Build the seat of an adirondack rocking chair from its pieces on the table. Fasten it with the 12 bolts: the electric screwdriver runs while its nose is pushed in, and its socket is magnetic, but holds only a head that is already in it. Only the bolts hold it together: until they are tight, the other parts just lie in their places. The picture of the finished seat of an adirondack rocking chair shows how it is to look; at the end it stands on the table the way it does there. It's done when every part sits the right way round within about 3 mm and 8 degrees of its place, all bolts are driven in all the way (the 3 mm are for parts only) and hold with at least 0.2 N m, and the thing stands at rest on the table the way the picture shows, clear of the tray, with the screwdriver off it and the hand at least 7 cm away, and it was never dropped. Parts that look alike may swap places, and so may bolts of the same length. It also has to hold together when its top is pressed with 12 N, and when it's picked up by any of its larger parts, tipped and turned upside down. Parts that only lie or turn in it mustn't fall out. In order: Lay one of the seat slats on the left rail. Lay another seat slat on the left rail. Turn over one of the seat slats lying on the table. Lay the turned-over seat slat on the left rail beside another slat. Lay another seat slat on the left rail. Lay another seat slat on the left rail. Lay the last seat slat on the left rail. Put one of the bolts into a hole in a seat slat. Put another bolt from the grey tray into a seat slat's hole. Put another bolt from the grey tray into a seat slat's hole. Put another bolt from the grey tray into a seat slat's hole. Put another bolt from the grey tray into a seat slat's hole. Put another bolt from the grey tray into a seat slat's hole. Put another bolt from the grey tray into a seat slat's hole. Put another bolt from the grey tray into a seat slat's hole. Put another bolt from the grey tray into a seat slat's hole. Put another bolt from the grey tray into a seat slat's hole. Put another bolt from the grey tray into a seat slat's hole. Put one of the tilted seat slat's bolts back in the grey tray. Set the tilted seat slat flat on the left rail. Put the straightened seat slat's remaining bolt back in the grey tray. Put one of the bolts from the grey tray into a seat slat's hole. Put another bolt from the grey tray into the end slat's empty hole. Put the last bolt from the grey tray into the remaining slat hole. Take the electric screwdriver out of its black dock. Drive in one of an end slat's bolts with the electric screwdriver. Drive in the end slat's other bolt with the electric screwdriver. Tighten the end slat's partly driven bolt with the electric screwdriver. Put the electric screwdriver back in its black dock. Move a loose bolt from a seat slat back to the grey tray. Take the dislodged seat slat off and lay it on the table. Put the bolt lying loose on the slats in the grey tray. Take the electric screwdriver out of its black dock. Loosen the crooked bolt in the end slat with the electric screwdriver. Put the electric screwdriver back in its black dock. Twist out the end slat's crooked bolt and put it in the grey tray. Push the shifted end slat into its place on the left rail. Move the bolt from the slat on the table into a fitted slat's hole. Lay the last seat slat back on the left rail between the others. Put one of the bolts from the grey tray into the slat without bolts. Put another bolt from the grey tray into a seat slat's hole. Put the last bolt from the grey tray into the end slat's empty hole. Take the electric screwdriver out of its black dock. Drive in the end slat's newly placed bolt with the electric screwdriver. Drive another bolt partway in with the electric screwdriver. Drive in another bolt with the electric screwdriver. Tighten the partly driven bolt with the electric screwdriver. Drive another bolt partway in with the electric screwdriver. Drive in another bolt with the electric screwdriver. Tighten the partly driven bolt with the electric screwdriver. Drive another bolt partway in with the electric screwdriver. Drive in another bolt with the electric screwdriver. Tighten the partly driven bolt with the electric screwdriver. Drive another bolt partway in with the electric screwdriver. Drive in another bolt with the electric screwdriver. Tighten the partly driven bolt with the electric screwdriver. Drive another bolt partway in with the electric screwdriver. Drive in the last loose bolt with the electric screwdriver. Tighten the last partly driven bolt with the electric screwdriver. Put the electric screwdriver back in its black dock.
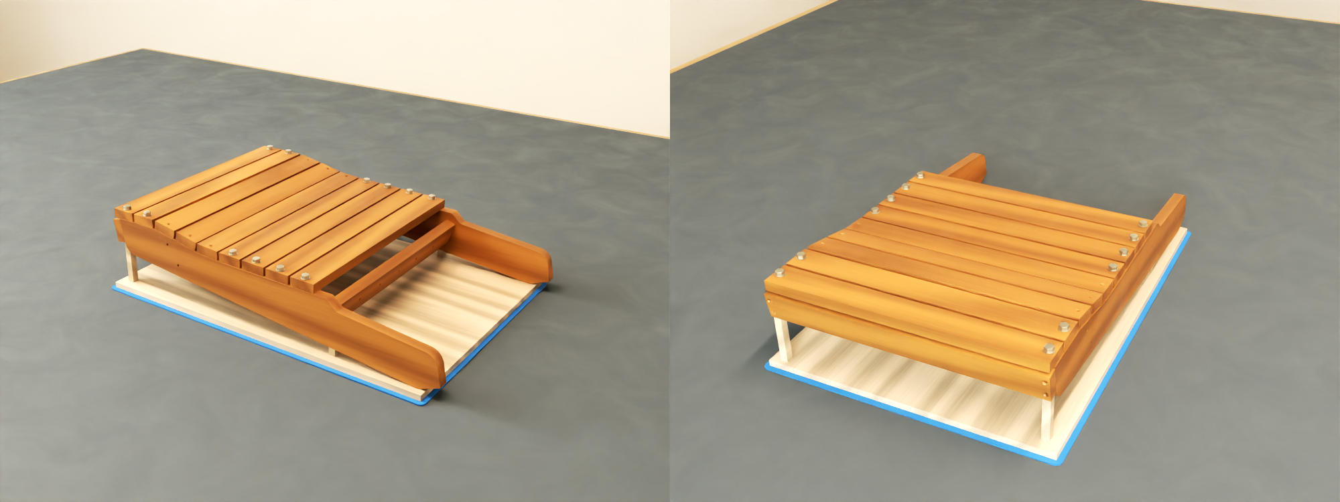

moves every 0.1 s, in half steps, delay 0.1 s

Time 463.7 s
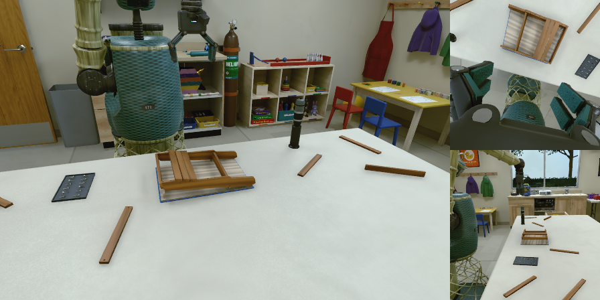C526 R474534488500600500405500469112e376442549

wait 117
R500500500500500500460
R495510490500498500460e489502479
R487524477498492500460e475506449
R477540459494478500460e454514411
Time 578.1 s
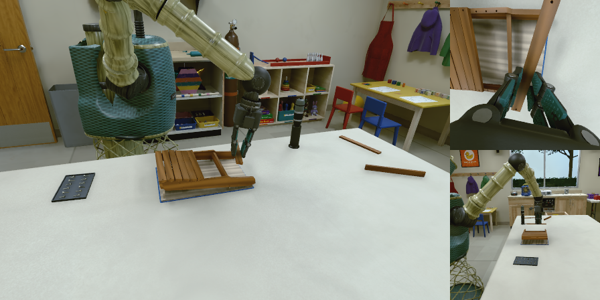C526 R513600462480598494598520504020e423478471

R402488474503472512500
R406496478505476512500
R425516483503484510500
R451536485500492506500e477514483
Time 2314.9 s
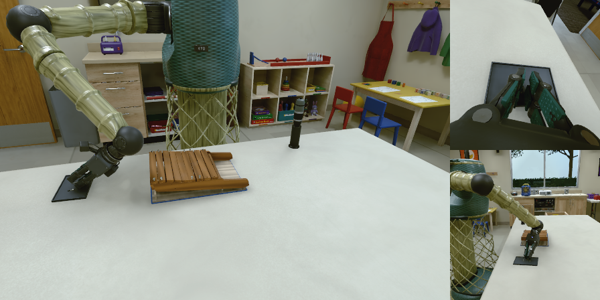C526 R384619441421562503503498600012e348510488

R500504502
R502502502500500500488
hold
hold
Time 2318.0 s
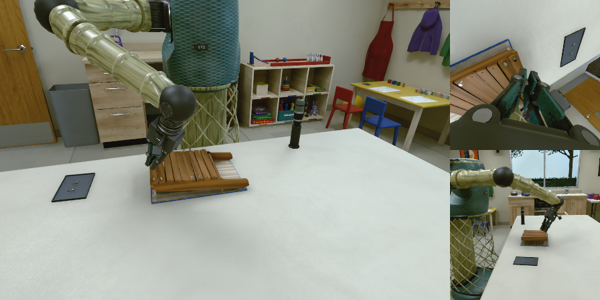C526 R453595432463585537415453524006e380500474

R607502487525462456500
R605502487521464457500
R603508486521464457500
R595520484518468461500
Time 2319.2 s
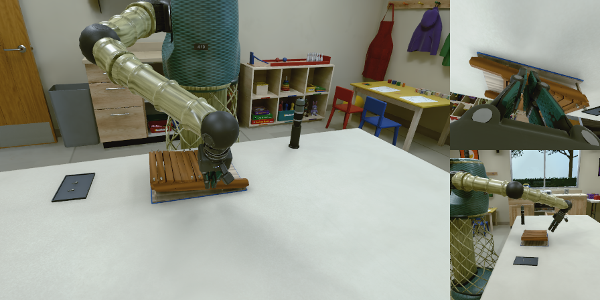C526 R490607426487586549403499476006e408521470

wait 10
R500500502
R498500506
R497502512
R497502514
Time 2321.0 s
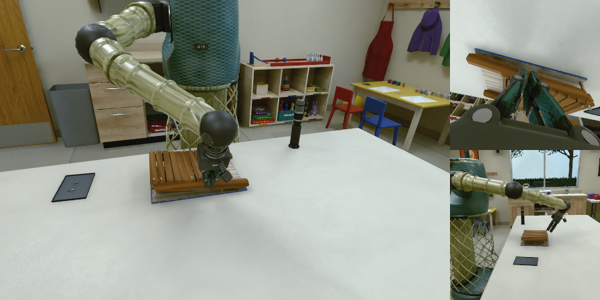C526 R489608429487586549403499476006e405521471

R498500504
hold
hold
hold
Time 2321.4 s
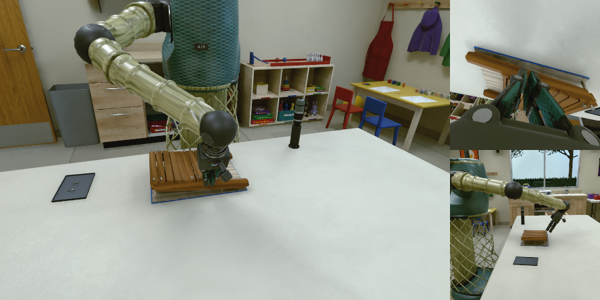C526 R489608430487586549403499476006e405521471

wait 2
R500500500
R500502500
hold
R502502500
R502502500
R500504500
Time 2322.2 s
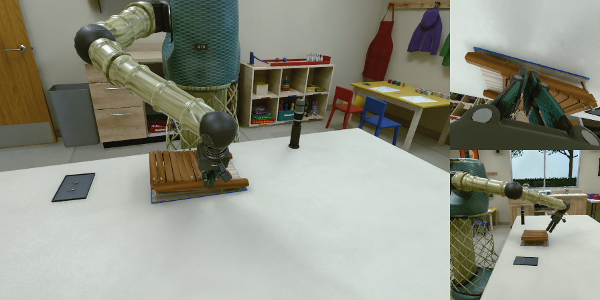C526 R489608430487586549403499476006e405521471

R500504500
R500504500
hold
R502502500
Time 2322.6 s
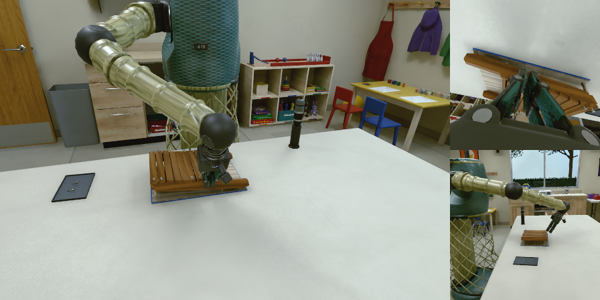C526 R489610430487586549403499476006e405522471

R502504500
hold
R500504500
hold
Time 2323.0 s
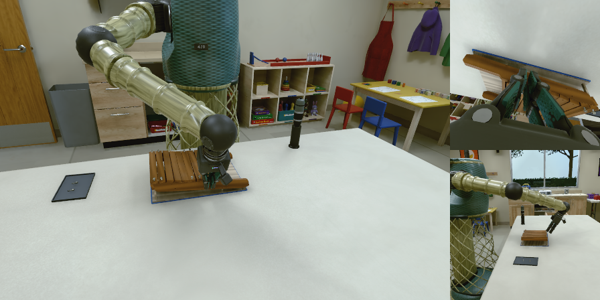C526 R489610430487586549403499476006e406522471

R500502502
hold
hold
R500500500
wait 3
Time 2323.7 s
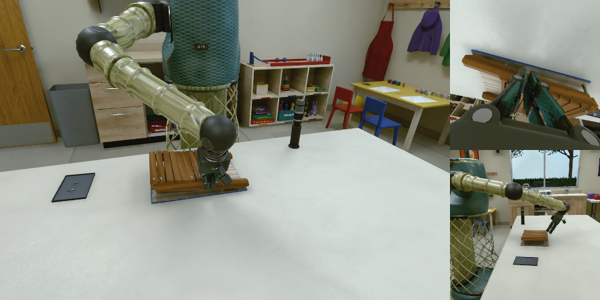C526 R489611430487586549403499476006e406523471

hold
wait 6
R500500500500500500515
R500500500500500500507
hold
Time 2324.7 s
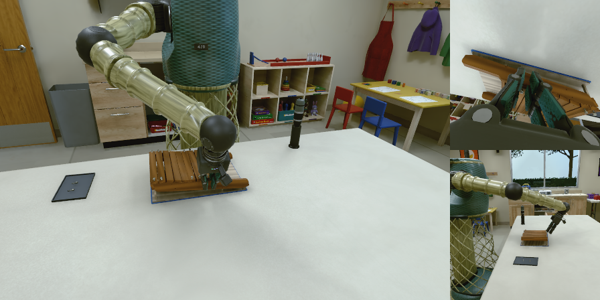C526 R489611430487586549403499476022e406523471

hold
hold
hold
hold
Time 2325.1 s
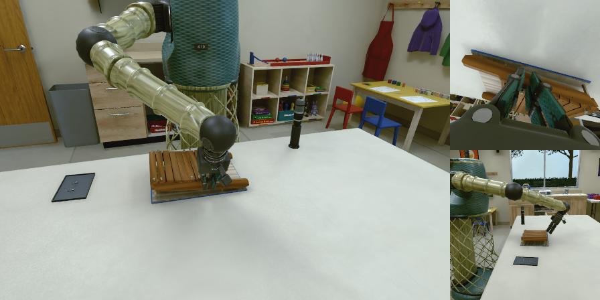C526 R489611430487586549403499476013e406523471

hold
hold
hold
hold
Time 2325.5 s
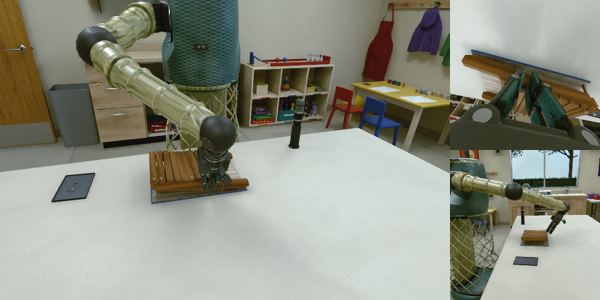C526 R489611430487586549403499476013e406523471

hold
hold
hold
hold
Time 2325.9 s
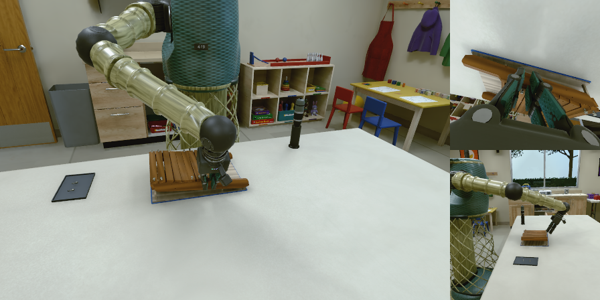C526 R489611430487586549403499476013e406523471

hold
hold
hold
hold
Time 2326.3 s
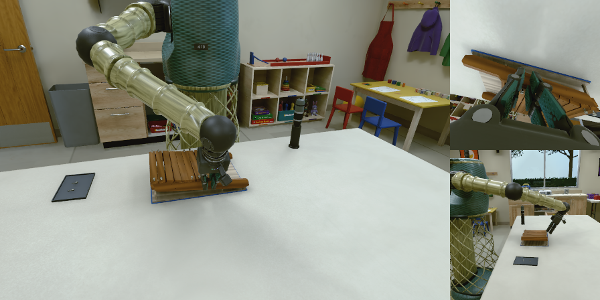C526 R489611430487586549403499476013e406523471

hold
hold
hold
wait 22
R500486500
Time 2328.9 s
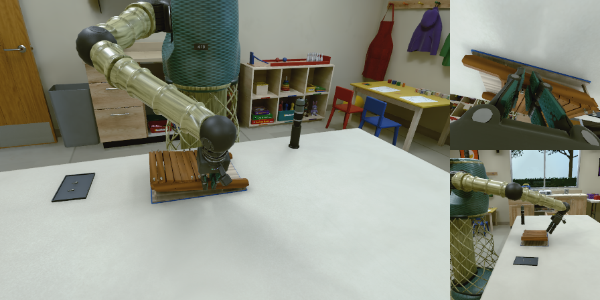C526 R489611430487586549403499476013e406523471

R500468500
R490446501
R476432501498504502500
R452440503493510508500
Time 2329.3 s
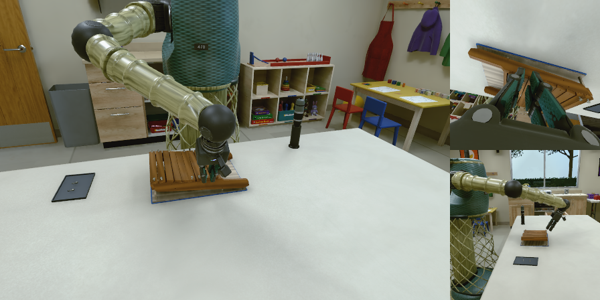C526 R488605430487586549403499476013e403519470

R430462504487518517503
R418482505485522519500
R416492503485524519497
R418496501483526519500
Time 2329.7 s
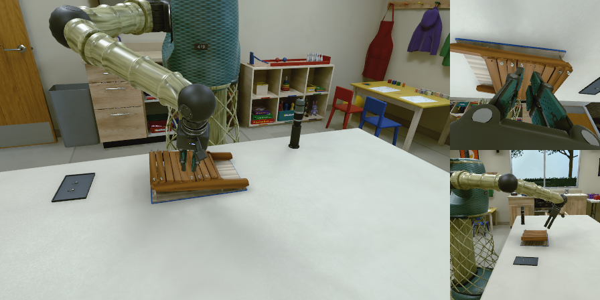C526 R473595431483589542401486491016e389510472

R420500503483526519500
R420500503481526519500
R418500503481526517500
R418500503481526517500
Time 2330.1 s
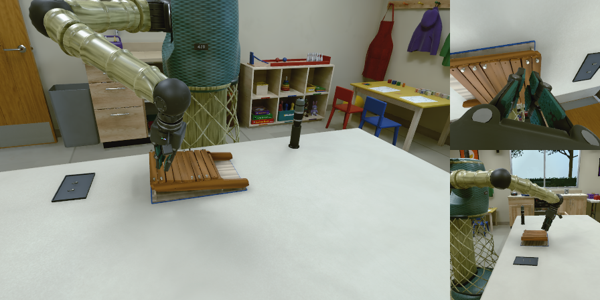C526 R455596432478592533405473513012e375503475

R418498505481526515500e439482524
R420500505481526515500
R420498503479526515500
R420500505479526513500
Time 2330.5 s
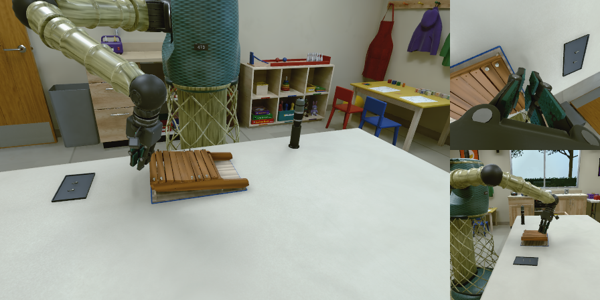C526 R439596432474593525412466534012e361498481

R420500505479526511500
R418500503479526511500e442490534
R422500503479526511500
R420500503477526511500
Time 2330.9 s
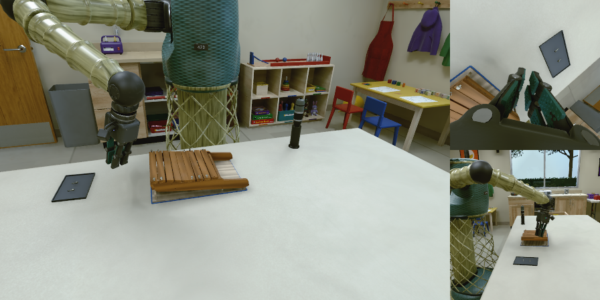C526 R419596433469594514426467558012e349495488

R420500503477526509500
R420500503477526509500
R420500503476526507500e445500544
R420502503476526507500
